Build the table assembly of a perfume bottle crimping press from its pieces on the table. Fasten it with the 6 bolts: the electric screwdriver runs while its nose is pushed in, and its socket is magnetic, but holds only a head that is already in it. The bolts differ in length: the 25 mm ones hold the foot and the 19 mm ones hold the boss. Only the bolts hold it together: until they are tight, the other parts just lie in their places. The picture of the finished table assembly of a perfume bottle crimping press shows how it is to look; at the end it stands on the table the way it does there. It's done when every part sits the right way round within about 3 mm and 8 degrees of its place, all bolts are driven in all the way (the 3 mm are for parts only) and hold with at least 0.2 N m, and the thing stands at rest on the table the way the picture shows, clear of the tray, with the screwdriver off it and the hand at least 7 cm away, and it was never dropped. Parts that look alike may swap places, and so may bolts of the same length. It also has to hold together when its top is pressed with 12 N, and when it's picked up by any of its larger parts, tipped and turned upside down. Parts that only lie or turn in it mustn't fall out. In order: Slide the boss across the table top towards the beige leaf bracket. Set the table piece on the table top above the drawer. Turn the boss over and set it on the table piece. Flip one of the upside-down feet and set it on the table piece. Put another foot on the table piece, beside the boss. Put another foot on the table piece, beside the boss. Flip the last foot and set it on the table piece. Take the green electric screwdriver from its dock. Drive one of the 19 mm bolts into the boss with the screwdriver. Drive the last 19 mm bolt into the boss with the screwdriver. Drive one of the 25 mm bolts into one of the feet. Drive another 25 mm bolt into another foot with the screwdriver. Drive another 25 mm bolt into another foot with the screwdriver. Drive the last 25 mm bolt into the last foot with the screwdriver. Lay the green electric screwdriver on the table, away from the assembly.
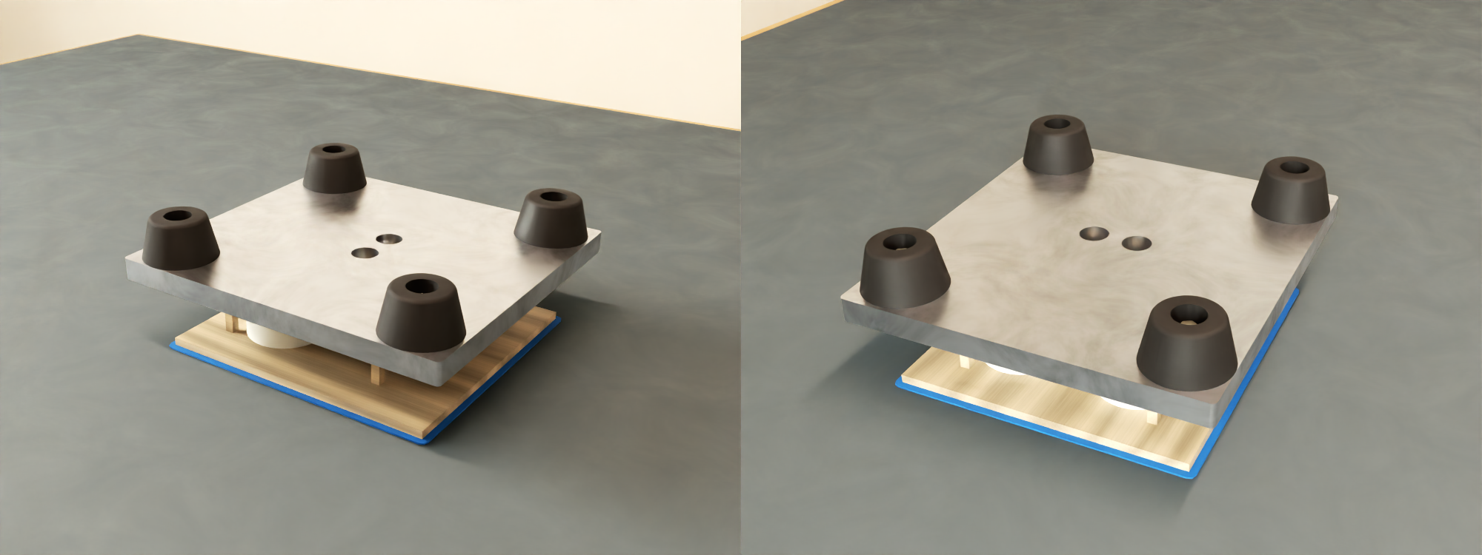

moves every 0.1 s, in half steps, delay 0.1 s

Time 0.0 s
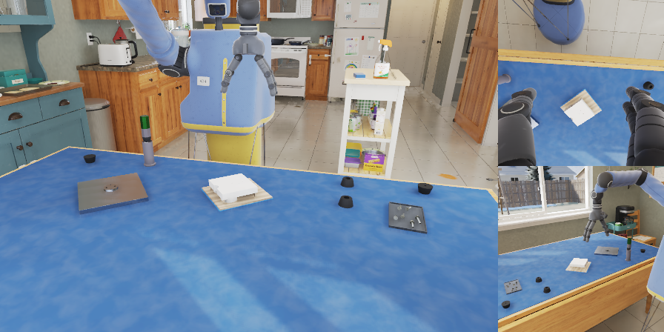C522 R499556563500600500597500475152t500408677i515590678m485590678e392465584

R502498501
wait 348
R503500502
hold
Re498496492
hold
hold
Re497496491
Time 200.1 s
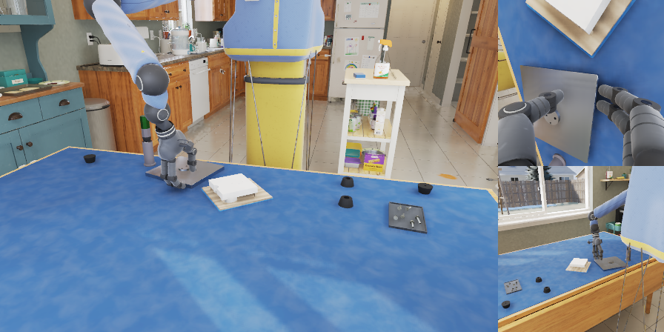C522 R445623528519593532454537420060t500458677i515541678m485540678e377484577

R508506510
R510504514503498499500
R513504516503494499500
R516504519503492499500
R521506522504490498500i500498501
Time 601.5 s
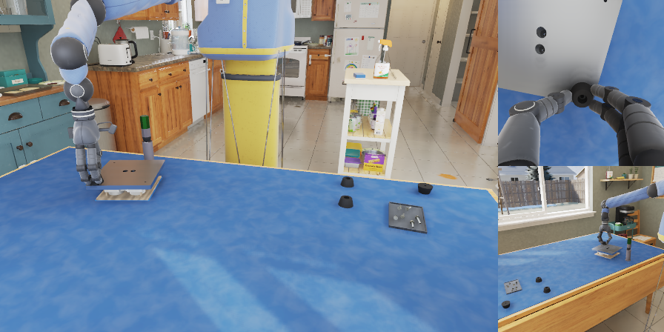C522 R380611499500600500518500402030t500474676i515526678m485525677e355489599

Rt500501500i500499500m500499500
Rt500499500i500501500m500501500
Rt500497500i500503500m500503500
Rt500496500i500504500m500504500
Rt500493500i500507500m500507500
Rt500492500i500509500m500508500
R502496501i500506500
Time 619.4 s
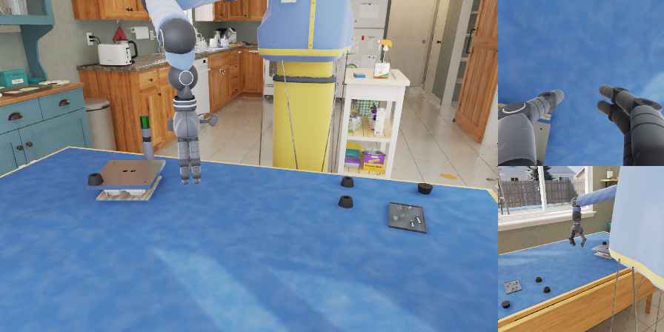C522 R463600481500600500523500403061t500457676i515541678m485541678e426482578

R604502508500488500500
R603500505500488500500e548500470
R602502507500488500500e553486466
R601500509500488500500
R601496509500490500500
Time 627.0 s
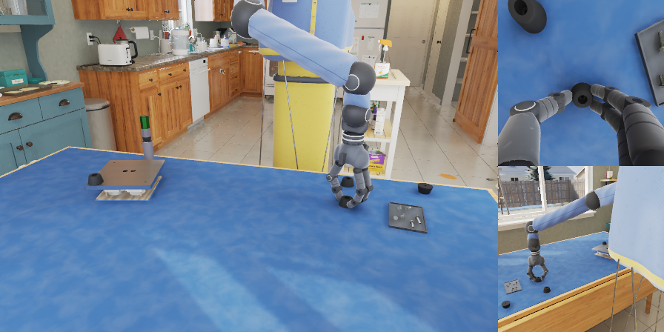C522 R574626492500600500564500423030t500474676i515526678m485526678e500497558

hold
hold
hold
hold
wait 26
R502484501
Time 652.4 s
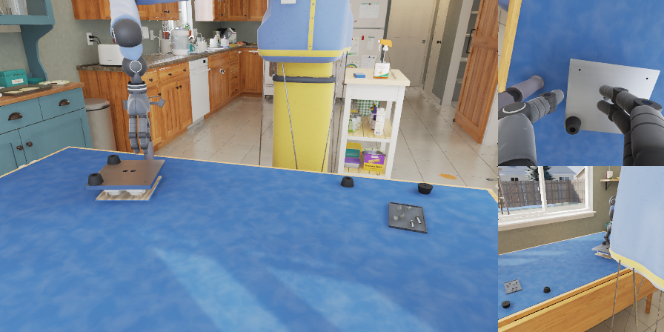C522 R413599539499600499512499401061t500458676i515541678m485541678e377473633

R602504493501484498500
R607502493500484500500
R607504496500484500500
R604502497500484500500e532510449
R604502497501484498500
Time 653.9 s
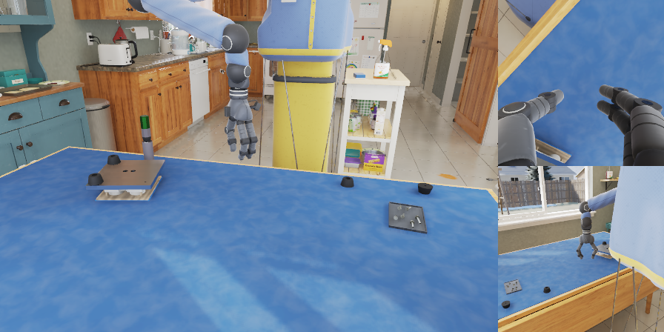C522 R496603533499600500554500416061t500457676i515541678m485541678e413477587

R603502496501484498500
R605500492498484499500
R605500492498484499500e575512452
R605502495500484500500
R604504494500484500500
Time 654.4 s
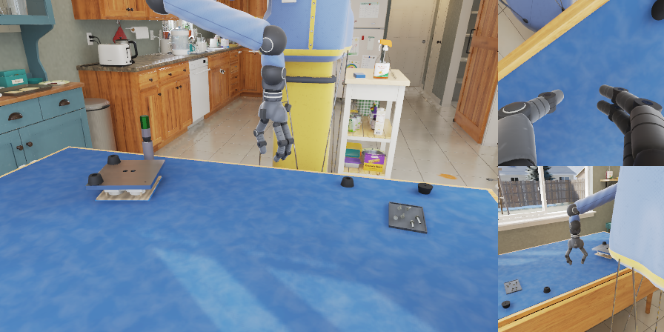C522 R524604531499600500566500425061t500457676i515541678m485541678e433479573

R605502495500484500500e582510459
R604500497500484500500
R606500498498484499500
R605502499498484499500e585510469
R602502497500484500500
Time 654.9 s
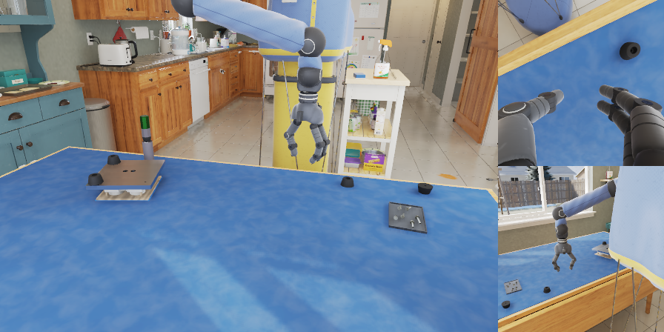C522 R552605530500600500577500436061t500457676i515541678m485541678e457482562

R601502494500484500500
R600504496498486499500
R598504495498486499500e590506482
R597502494500484500500
R582508494500486500500
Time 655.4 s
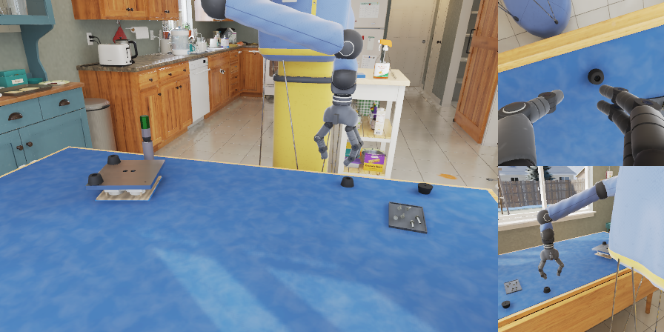C522 R578606528500600500585501447061t500457676i515541678m485541678e482483557

R550526498
R519530501497498501500
R503518502
hold
hold
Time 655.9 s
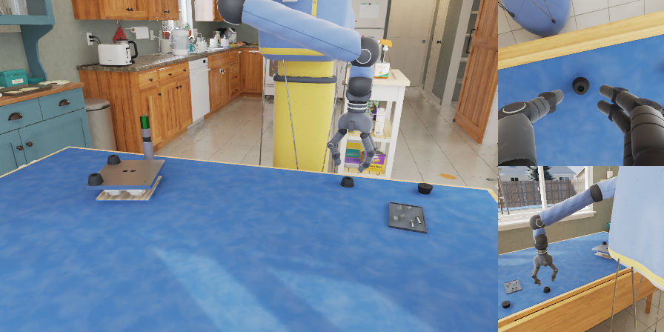C522 R585612528499600500587501450061t500457676i515541678m485541678e489487556

hold
hold
hold
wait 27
R502510501
R500530500
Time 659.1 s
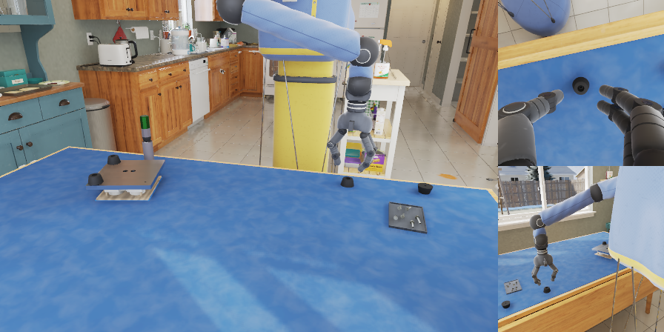C522 R585612528499600499587500450061t500457676i515541678m485541678e489487557

R499544502t500502500i500499500m500499500
R499550502t500505500i500496500m500497500e505528506
R499546502t500507499i500495499m500495499
R501536503t500508498i500494499m500494499
R501522503t500507498i500494499m500493499
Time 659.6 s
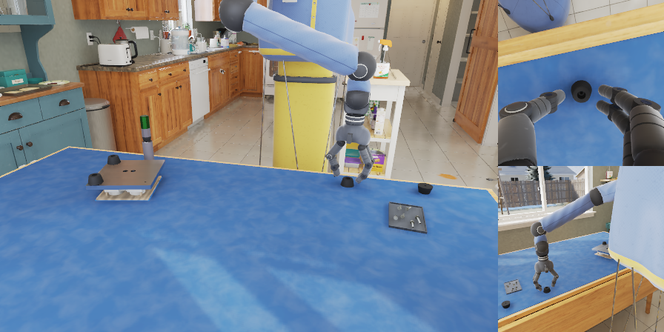C522 R584624528499600500587501450053t500463676i515538677m485538677e491494558

Rt500497501i500500501m500501501
R502500501i500502501
Rt500501502i500498501m500498501
Rt500511500i500489500m500489500
Rt500512500i500488500
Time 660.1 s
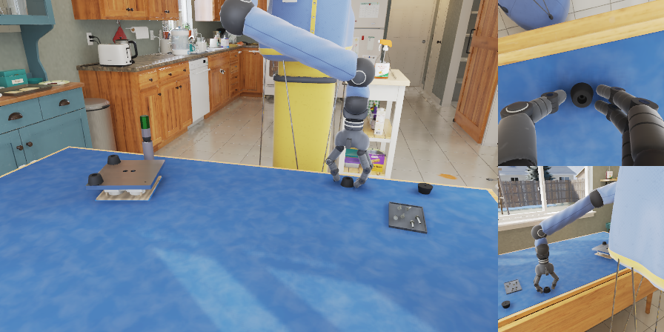C522 R584626528499600499587500450049t500464677i515535678m485535678e491495558

Rt500512500i500488500m500488500
Rt500503500i500497500m500497500
Rt500501499i500500499m500500499
Rt500504497i500498498m500498498
Rt500507497i500496498m500496498
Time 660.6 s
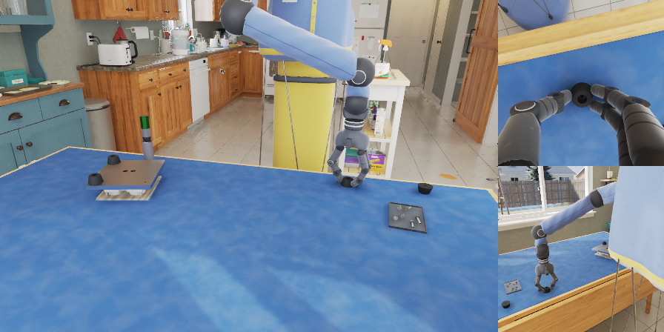C522 R584626528499600499587500450032t500473676i515527678m485527677e491495558

Rt500506498
Rt500506498i500495499m500495499
hold
hold
Rt500506499i500495499
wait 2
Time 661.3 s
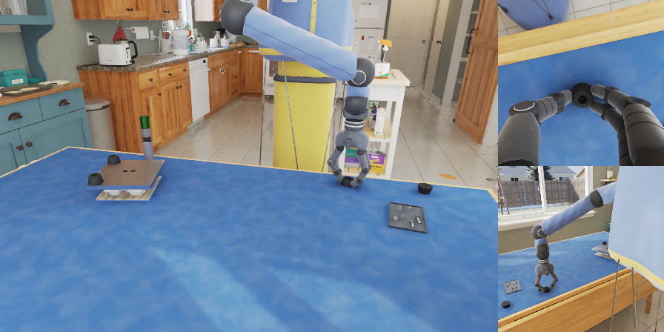C522 R584626528499600499587500450030t500474676i515526678m485526677e491495558

Rt500507498i500494499m500495499
hold
hold
Rm500494499
hold
hold
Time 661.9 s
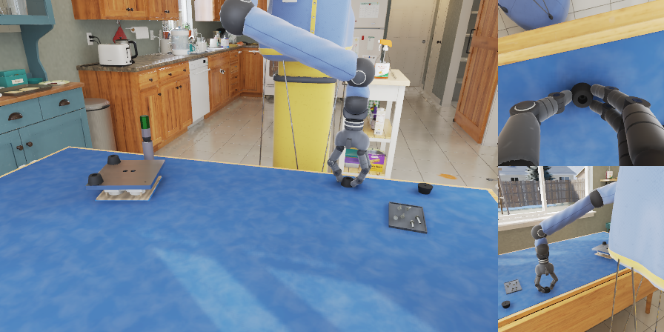C522 R584626528499600499587500450030t500474676i515526678m485526678e491495558

hold
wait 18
R499484502
R496458502i500494498
R476446503500502500500
R442458506500508500500e434472501
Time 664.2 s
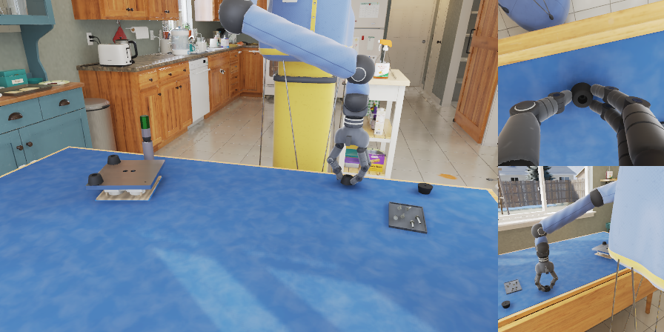C522 R583620528500600499587500450030t500474676i515526678m485526678e487491558

R412472508500512500500
R401478507501512498500
R398482507503512499500e403486521
R398484507502514501500
R399484508502514501500
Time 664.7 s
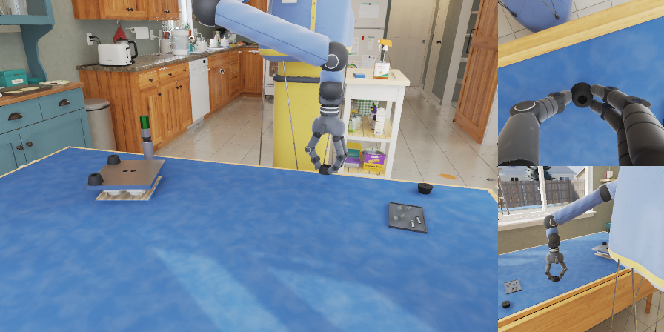C522 R559614529500600499581499441030t500474676i515526678m485526678e462486562

R398486507500514500500e409486530
R399488506500514500500
R401488507502514501500
R399488508502514501500
R399486506502514501500e420482539
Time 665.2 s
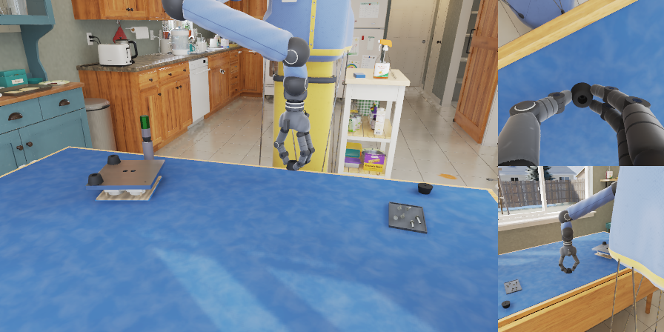C522 R531611531500600499572499431030t500474676i515526678m485526678e437483572

R398484507500512500500
R399482508499512502500
R398484510502514501500e425484548
R399486508502514501500
R399486506500514500500
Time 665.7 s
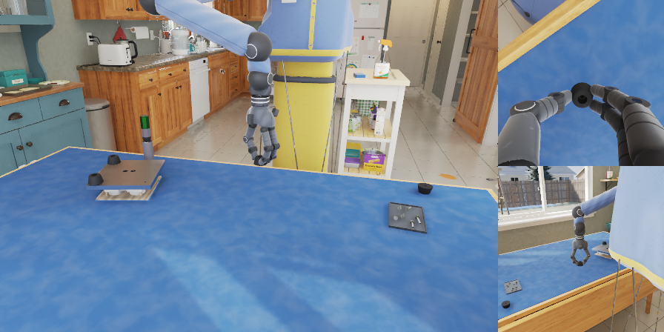C522 R503607533500600500563500422030t500474676i515526678m485526678e416478585

R399484506500514500500e435482555
R396484506502514501500
R396484506501514503500
R398486510499512502500
R398484510500512500500e445484559
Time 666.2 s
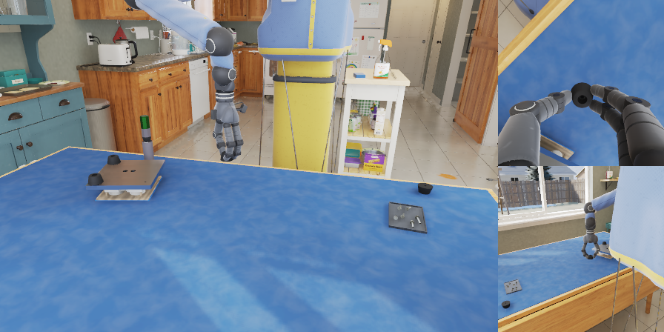C522 R474604534499600500553500415030t500474676i515526678m485526678e398473601

R398486510502514501500
R397486509502514501500
R398484507499514502500e456486557
R398486507499514502500
R398484507500514500500
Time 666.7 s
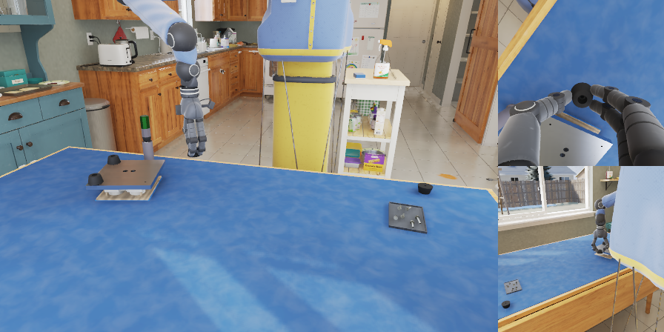C522 R446601536499600500542500409030t500474676i515526678m485526678e386469616

R395484508500514500500e466488552
R393486507499514502500
R398486507499512502500
R405490507501512503500e481494535
R419498505501512503500
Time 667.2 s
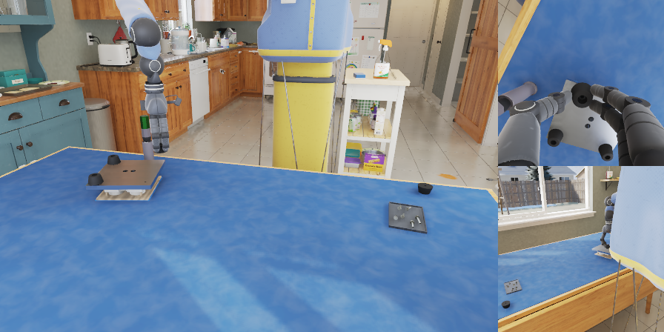C522 R417598538500600500530500405030t500474676i515526678m485526678e378466629

R443514505500508500500
R472530502500504500500i500495499
R492534504
hold
hold
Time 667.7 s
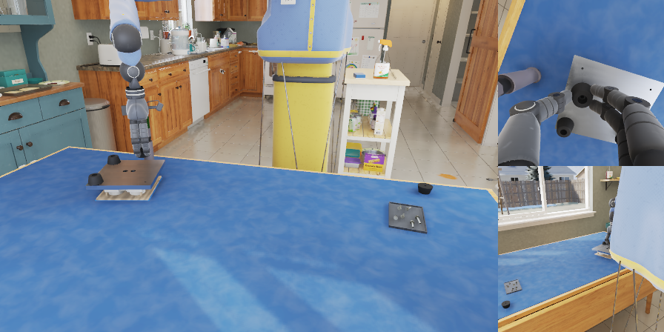C522 R406604539500600500525500403030t500474676i515526678m485526678e377469631

hold
hold
R502498501
hold
hold
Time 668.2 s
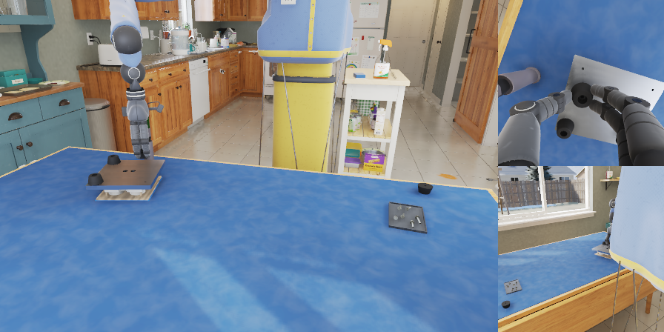C522 R406604539499600500525500403030t500474676i515526678m485526678e377469631

hold
hold
hold
hold
hold
hold
Rm500494498
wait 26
R518500505
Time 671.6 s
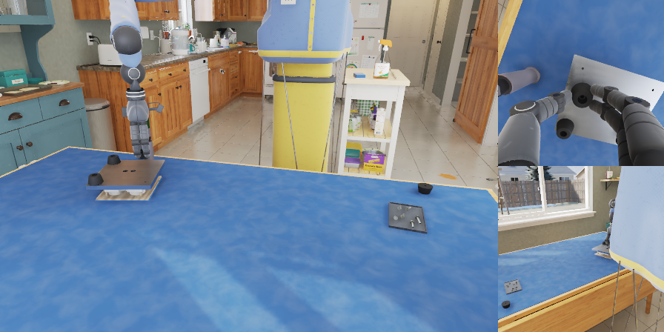C522 R406604538499600500525500403030t500474676i515526678m485526678e377469631

R541508511
R553514515
R553514515
R541514511
R522516508
